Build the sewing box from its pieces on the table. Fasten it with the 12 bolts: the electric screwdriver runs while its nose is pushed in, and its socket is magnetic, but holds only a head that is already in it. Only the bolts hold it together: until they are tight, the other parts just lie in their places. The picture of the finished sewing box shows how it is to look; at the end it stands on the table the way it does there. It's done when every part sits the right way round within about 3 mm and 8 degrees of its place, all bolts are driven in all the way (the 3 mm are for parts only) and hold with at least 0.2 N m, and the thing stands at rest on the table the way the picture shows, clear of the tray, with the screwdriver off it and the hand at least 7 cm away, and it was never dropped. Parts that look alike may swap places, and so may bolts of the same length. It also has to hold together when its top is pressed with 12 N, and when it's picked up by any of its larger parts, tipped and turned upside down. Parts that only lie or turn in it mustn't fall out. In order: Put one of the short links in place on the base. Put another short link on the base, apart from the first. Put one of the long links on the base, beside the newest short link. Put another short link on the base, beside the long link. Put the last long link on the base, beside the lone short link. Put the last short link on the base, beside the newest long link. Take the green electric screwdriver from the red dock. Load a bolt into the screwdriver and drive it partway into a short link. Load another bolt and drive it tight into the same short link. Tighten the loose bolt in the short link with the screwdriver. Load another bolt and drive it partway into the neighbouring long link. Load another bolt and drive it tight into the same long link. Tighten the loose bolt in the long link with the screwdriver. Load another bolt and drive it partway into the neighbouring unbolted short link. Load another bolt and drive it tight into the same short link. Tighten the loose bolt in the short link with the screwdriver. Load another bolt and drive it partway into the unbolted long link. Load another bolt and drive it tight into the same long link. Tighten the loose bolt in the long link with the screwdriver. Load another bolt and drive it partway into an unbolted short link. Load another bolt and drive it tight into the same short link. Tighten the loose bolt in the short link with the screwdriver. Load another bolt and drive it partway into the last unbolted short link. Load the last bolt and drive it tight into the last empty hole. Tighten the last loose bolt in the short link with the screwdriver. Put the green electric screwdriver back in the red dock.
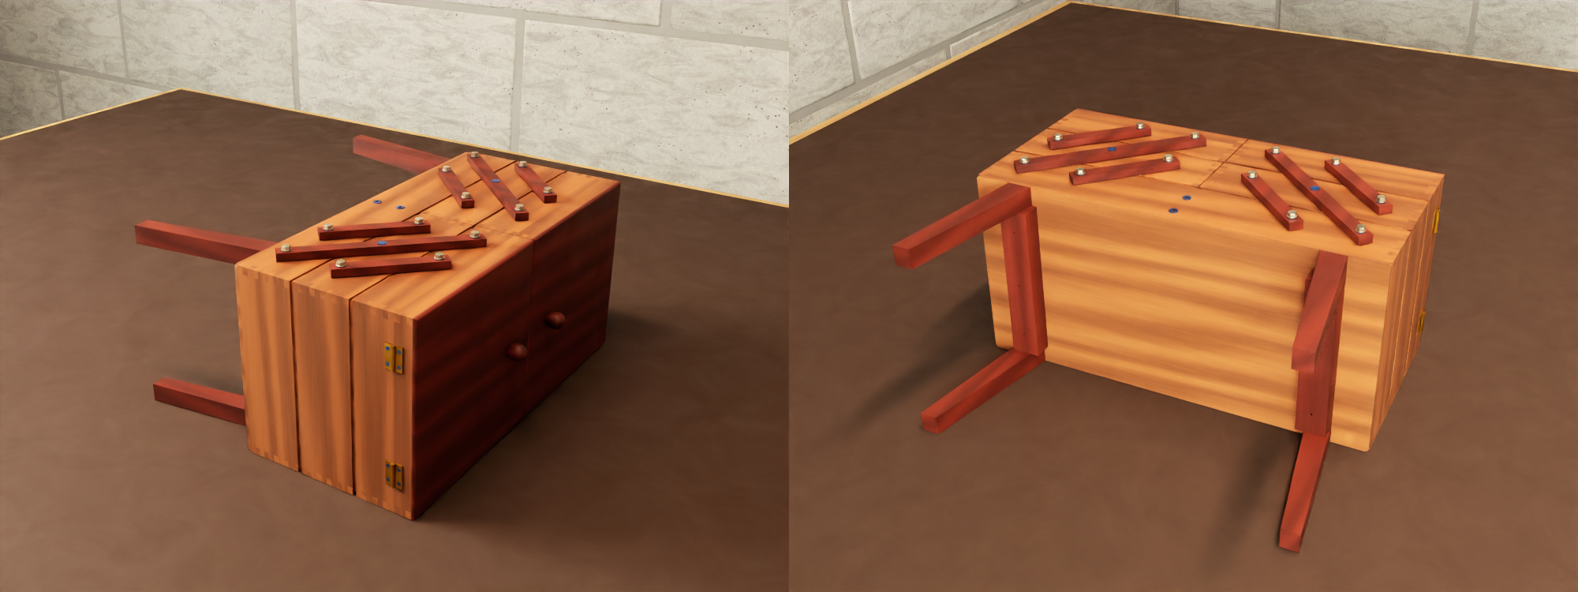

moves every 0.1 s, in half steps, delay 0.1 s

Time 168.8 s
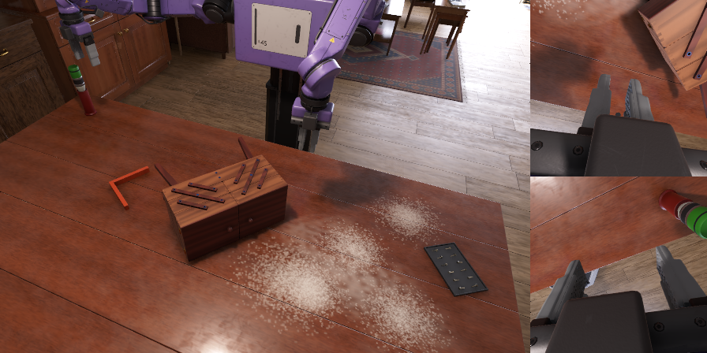C544 R343636528499600501416499555080e394609589 L536642424499600499403499525020e573537480

R419510559 L644472513
R421510555 L642474513
R428512550 L636480514
R435510546 L624484512
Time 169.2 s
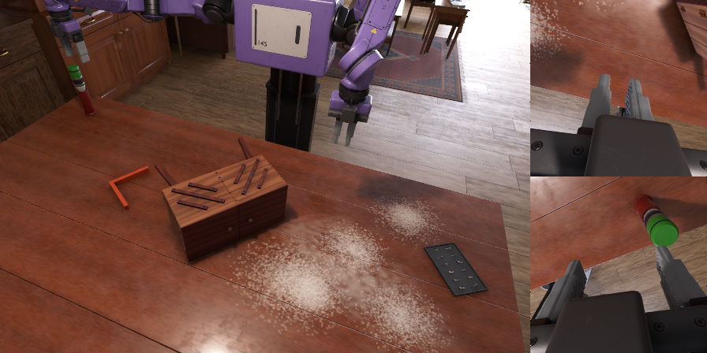C544 R332638536499600501416499555080e393608588 L555638426499600499403499525020e584534485

R445510537 L608488509e563498533
R454512531 L590492508
R466512522 L570498506e529498519
R475510516 L550502505
